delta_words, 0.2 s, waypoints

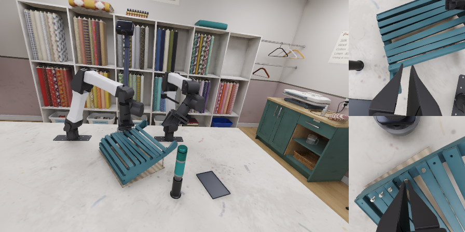R -246 445 827, -4 99 16, 94 -2 35, 6. L -17 339 720, -49 82 -31, -23 22 95, 14. Camera 556, 4 37 93, 99 -11 0

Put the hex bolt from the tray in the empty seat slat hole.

R down 2 tipaway 0 open 14 L open 1
